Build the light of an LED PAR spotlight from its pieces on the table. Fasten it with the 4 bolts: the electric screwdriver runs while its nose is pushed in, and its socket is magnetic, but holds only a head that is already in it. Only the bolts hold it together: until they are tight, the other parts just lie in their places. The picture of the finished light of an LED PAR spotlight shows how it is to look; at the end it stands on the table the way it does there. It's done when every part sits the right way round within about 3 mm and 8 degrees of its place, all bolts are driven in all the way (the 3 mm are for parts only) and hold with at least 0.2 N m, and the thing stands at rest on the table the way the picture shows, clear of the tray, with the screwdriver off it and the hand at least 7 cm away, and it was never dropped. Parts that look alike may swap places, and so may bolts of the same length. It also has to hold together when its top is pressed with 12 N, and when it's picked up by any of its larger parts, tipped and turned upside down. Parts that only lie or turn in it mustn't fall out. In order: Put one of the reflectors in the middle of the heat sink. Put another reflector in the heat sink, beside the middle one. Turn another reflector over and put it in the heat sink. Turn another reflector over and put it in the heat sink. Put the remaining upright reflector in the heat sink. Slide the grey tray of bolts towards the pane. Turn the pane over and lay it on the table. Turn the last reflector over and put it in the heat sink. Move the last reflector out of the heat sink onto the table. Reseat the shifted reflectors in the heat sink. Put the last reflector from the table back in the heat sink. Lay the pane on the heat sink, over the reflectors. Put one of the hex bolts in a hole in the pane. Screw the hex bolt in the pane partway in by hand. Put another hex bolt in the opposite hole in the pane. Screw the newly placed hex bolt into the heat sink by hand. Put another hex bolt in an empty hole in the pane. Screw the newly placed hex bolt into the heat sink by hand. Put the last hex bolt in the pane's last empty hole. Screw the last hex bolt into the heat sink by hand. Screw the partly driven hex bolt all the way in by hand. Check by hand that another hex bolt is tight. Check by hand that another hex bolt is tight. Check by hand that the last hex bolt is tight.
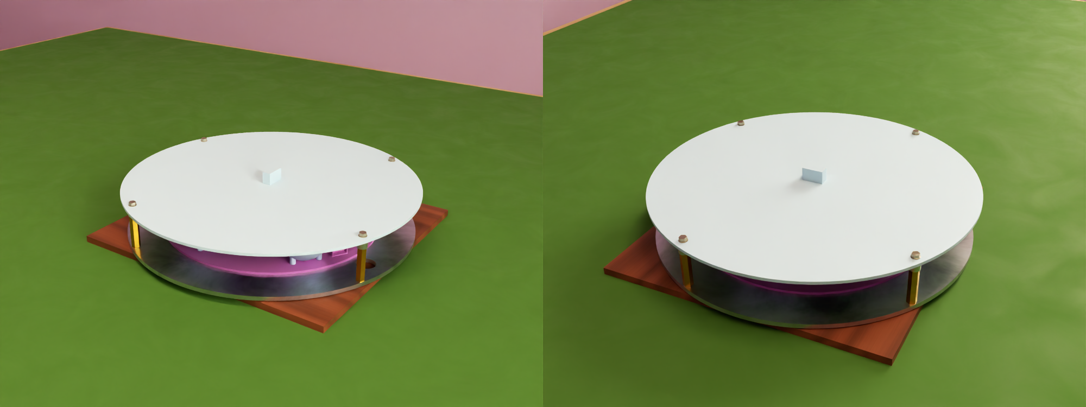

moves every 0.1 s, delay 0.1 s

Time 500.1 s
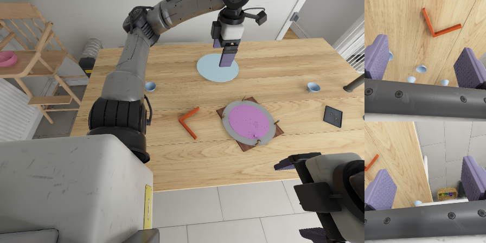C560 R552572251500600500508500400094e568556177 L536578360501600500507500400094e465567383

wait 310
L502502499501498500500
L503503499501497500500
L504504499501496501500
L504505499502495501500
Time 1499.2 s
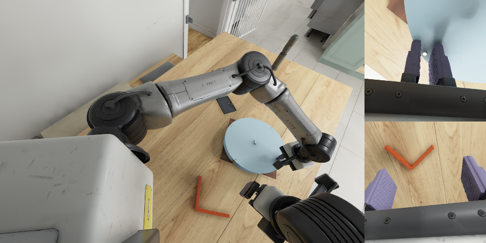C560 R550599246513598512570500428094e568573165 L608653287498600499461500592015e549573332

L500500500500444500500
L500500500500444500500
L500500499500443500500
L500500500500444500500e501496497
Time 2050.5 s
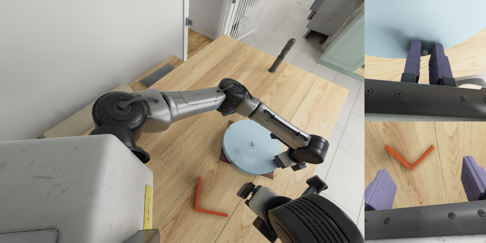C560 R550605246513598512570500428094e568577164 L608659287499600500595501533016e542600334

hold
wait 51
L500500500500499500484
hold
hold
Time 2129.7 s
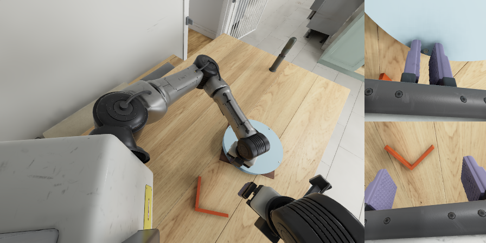C560 R550603246513598512570500428094e568576165 L559656290500600501589501454016e521596360

L499501499500458500500
L499500500500472500500
L500500500500488500500
hold
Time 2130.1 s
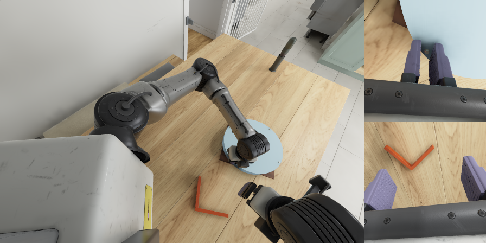C560 R550603246513598512570500428094e568576165 L559656290499600501600501494016e520599360

hold
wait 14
L501501501
L501501501500500499484
hold
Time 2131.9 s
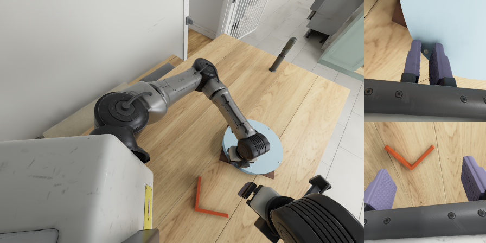C560 R550603246513598512570500428094e568576165 L559657290499600501600501494016e520599360

hold
hold
hold
hold
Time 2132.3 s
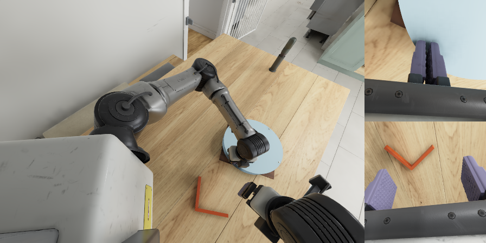C560 R550603246513598512570500428094e568576165 L559657290500600501600500494005e520599360

L500501500
L498505500500500501500
L498506499
L500500500500500500500
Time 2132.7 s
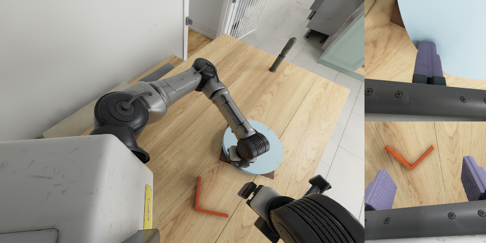C560 R550603246513598512570500428094e568576165 L559656290500600501600500494000e520599360

hold
hold
hold
hold
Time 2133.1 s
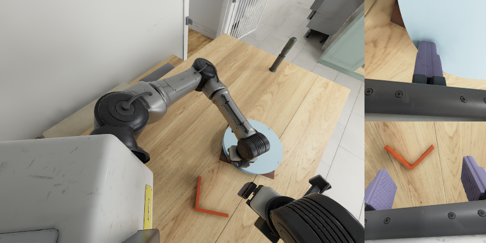C560 R550603246513598512570500428094e568576165 L559656290500600501600500494000e520599360

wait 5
L499503499
L498506499
L498505499
L499501499
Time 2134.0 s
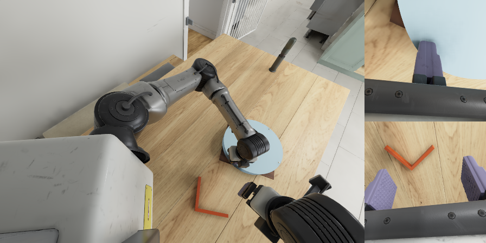C560 R550603246513598512570500428094e568576165 L559657290501600501600500494000e519599360

L499498499
L500497500500500501516
hold
L501499501500500500500
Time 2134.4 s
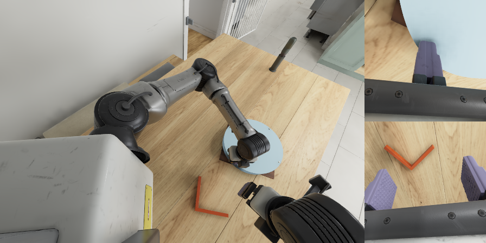C560 R550603246513598512570500428094e568576165 L559656290500600501600501494000e520599360

hold
hold
hold
hold
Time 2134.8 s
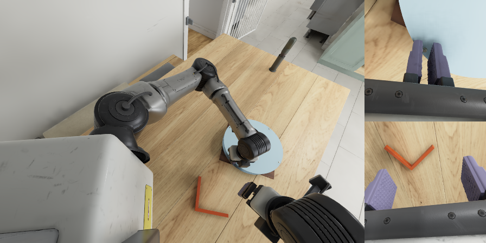C560 R550603246513598512570500428094e568576165 L559656290500600501600500494016e520599360

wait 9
L500503499
L499506499500500500484
L499505500
hold
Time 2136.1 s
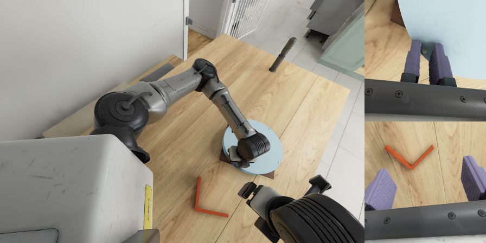C560 R550603246513598512570500428094e568576165 L559657290500600501600500494016e520600360

hold
hold
hold
L500501500
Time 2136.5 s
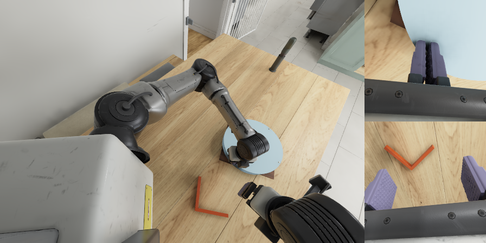C560 R550603246513598512570500428094e568576165 L559657290500600501600500494005e519599360

L500502500
L499503500
L499506500
L498508500
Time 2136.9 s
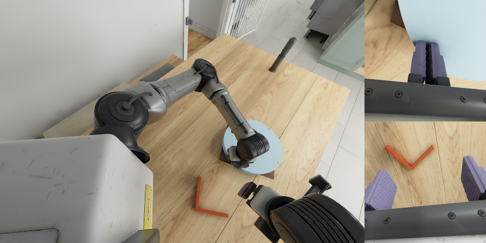C560 R550603246513598512570500428094e568576165 L559657290500600501600500494005e519600360

L498510500
L497511500
hold
hold
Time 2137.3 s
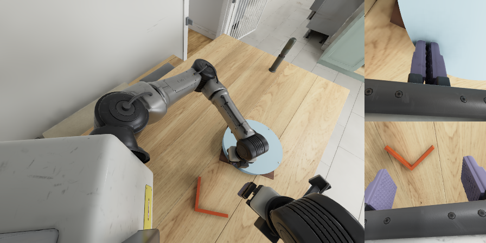C560 R550603246513598512570500428094e568576165 L559657290500600501600500494005e519600360

hold
hold
hold
hold
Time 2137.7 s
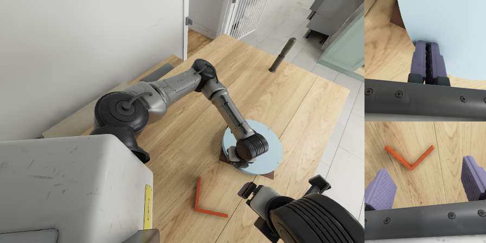C560 R550603246513598512570500428094e568576165 L559657290500600501600500494005e519600360

hold
hold
hold
hold
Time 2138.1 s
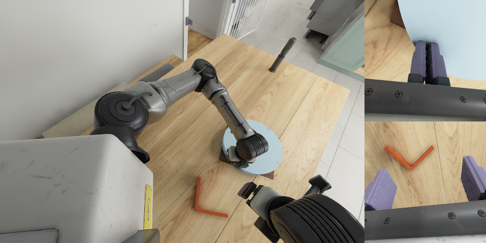C560 R550603246513598512570500428094e568576165 L559657290501600501600500494005e519600360

hold
L497513500
L497516499
L496518499
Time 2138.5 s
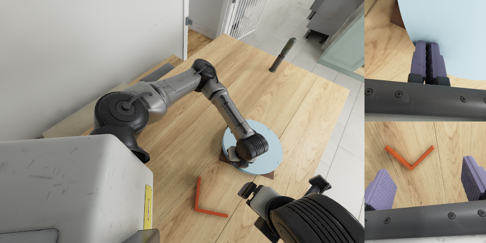C560 R550603246513598512570500428094e568576165 L559657290501600501600500494005e519600360

L495521499
L495522499500511501500
L495522499500532501500e501501499
L495522499500549501500
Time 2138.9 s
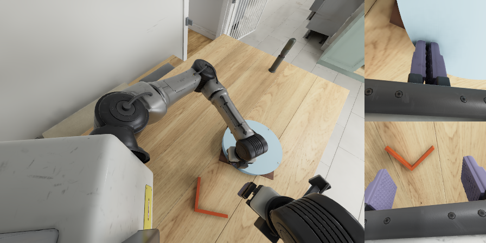C560 R550603246513598512570500428094e568576164 L559657289501600501599499483005e519599360

L495522499501555502500
L495522499501556502500e504498498
L495522499501557502500
L495523499500557501500
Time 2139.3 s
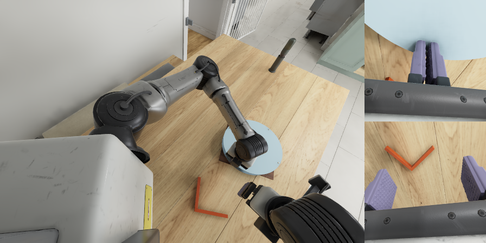C560 R550604246513598512570500428094e568576164 L559657289502600500560499420005e521595360

L495523499500556501500e504498498
L496520499500544501500
L497514499501524502500
L498509499
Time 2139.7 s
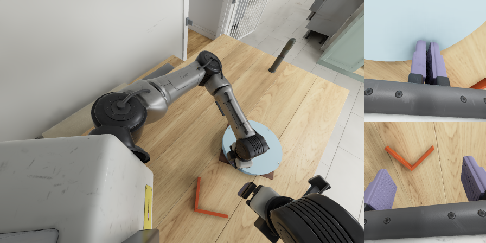C560 R550603246513598512570500428094e568576164 L559657289502600499497499400005e523591360

L499503499
L500500499
L500499499
L500498499500500501515
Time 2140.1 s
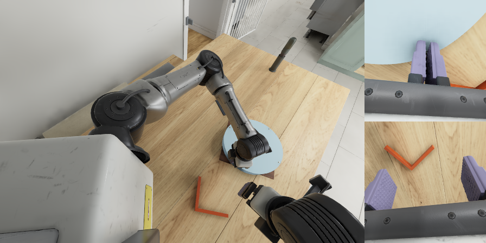C560 R550603246513598512570500428094e568576165 L559657289502600500494500400005e523591360

L500498499500500501511
hold
hold
L500499500
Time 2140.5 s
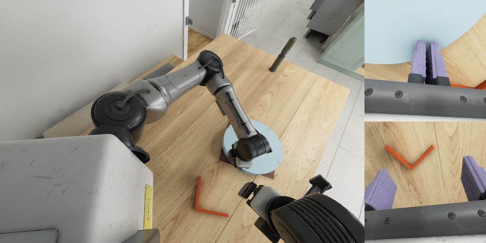C560 R550603246513598512570500428094e568576165 L560657289501600500495500400012e524591360

hold
hold
hold
hold
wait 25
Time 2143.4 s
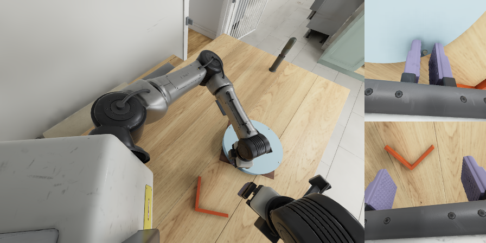C560 R550603246513598512570500428094e568576165 L560657289501600500494500400016e524591360

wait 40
L500499500
L500491500
L500480500
L501467501
L501460501
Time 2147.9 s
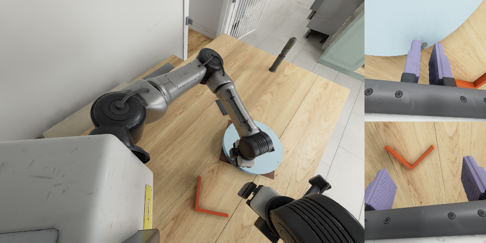C560 R550603246513598512570500428094e568576165 L560649289501600500494500400016e523588361

L501459501
L500464500e501481504
L500472500500500500500
L500480500
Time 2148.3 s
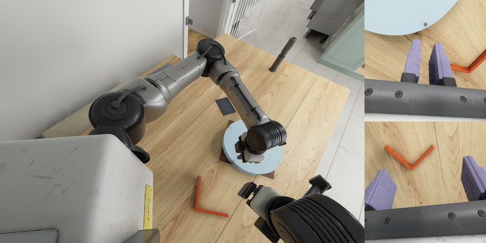C560 R550603246513598512570500428094e568576165 L560634289501600500494500400016e524580362

L500487500
L501490499
L500493499
L500495500
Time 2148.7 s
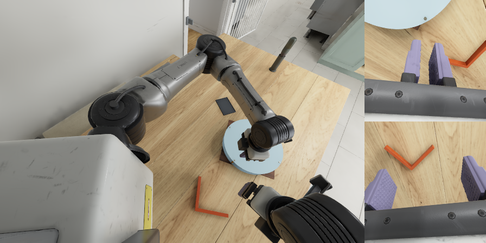C560 R550603246513598512570500428094e568576165 L560629289501600500494500400016e524578363

L499497500
L500497500
hold
hold
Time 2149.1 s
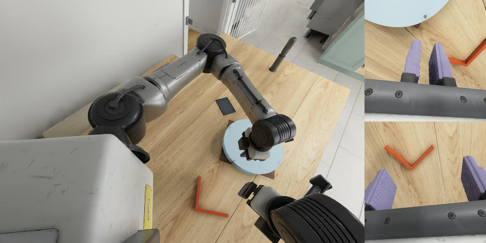C560 R550603246513598512570500428094e568576165 L560628289501600500494500400016e524577363

hold
hold
hold
hold
